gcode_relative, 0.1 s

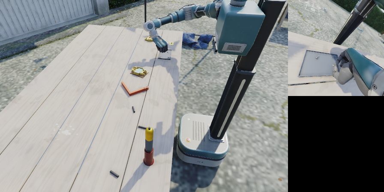R 421 -270 800, -4 -11 -99, -91 40 -1, 0, tips 17 38 106, 19 51 108, 7 44 71, -10 41 63, -21 40 57. Base. Camera 310 1013 1538, 14 -71 -69, -98 -19 -1

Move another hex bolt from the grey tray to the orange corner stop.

G91 G1 X1.7 Y15.0 Z5.6 A0.5 B-0.3 C-3.7 S0.0
